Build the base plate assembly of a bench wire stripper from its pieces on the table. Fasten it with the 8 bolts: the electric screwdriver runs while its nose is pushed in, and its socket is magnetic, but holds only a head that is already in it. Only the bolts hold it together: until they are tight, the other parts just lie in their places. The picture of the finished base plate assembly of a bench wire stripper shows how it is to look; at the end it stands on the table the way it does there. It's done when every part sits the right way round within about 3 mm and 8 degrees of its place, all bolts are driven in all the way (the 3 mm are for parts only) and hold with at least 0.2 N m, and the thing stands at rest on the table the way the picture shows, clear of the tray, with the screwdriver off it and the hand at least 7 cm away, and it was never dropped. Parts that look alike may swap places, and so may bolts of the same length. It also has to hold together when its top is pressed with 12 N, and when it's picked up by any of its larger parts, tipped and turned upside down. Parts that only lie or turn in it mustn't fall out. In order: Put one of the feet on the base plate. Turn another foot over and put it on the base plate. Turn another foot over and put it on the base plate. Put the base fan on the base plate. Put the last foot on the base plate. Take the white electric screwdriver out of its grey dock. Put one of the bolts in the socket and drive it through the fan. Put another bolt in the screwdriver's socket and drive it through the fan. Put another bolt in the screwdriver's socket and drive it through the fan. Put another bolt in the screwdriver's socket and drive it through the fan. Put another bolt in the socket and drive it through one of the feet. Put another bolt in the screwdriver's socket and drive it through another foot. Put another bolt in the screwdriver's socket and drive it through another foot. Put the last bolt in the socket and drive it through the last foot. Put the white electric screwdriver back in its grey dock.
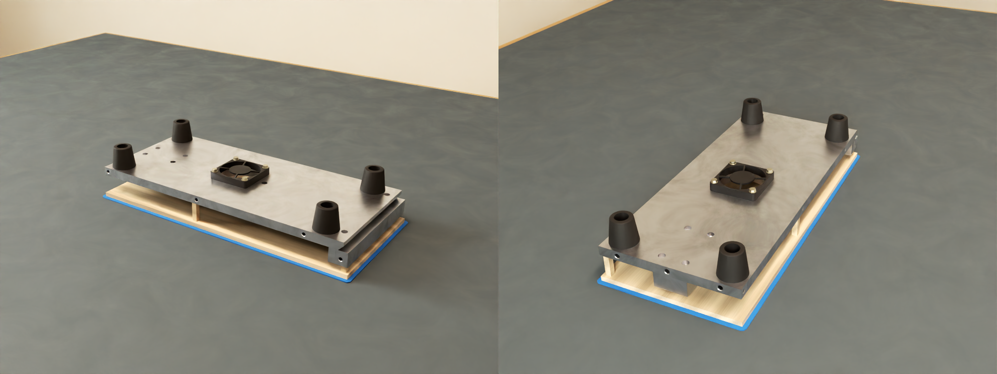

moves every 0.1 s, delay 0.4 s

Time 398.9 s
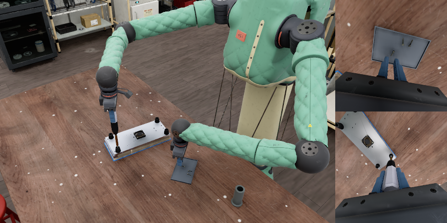C538 R437705495501600499508499400029e443655622 L512759479500600500471500404015e619677417

R501501501
hold
hold
hold
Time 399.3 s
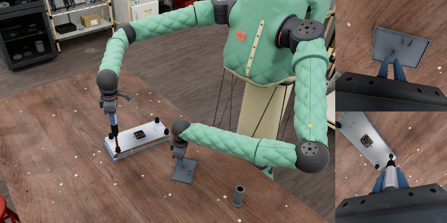C538 R436708495501600499508499400029e443656622 L512759479500600500471500404015e619677417

hold
hold
hold
R501499501
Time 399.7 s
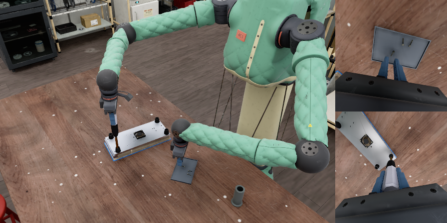C538 R436708495501600499508499400029e443656622 L512759479500600500471500404015e619677417

R501498501
R501496501
R501495501
R501494501
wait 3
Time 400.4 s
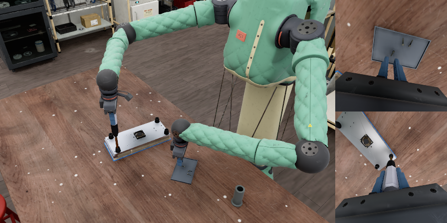C538 R436708495501600499508499400029e443656622 L512759479500600500471500404015e619677417

hold
R501497500
hold
hold
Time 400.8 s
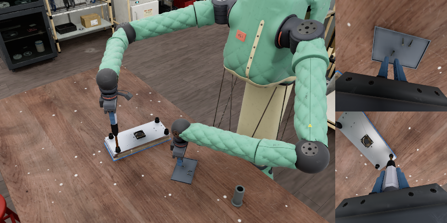C538 R436707495501600499508499400029e443656622 L512759479500600500471500404015e619677417

hold
hold
hold
hold
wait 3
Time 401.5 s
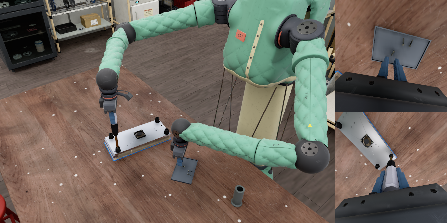C538 R436707495501600499508499400029e443656622 L512759479500600500471500404015e619677417

R501498501
R501499501
R501500501
R501501501
R501501501
hold
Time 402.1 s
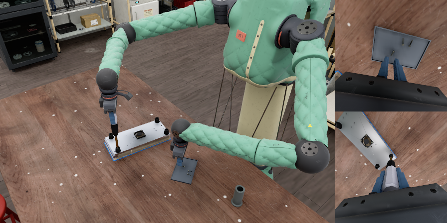C538 R436707495501600499508499400029e443656622 L512759479500600500471500404015e619677417

hold
hold
hold
hold
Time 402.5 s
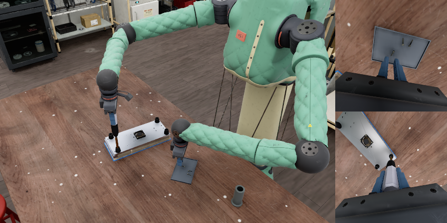C538 R437708495501600499508499400029e443656622 L512759479500600500471500404015e619677417

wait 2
R501499501
R501498501
R501496501
R500494501
R500493501
R501493501
R502495501
hold
